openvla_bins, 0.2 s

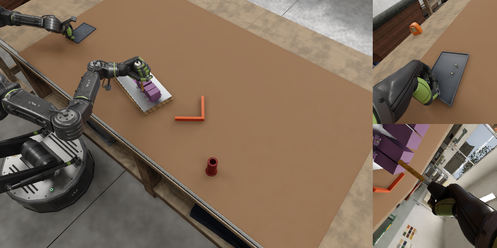R -142 -191 1193, 87 45 -21, 49 -69 53, 0, tips 36 65 102, 20 36 70, 6 35 70, -9 31 65, -22 31 62. L -631 -490 1638, 19 45 87, 27 83 -49, 0, tips 18 -39 105, 20 -52 107, 7 -43 68, -9 -40 60, -21 -40 55. Base. Camera 1863, 0 -54 -84

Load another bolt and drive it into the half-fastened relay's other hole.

128 128 128 128 128 128 0 128 128 128 128 128 128 128 128 128 128 128 128 128 128 128 128 128 128 128 128 128 0 128 128 128 128 128 128 128 128 127 128 128 127 128 128 127 128 128 128
